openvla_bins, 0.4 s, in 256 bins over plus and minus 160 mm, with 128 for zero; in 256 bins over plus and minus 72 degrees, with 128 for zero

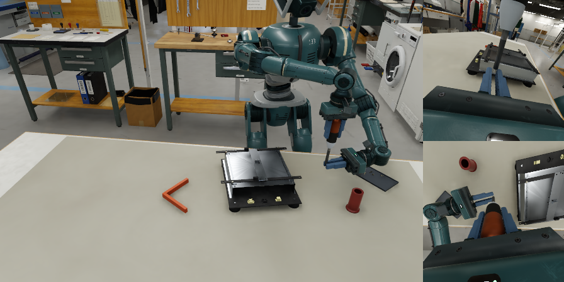R 436 -25 1095, 1 84 54, -99 7 -9, 34. L 448 91 1168, -99 16 -3, -11 -53 84, 10. Base. Camera 822, -2 -85 -53

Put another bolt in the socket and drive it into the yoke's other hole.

124 123 124 128 128 128 0 140 129 131 124 129 127 23 128 128 128
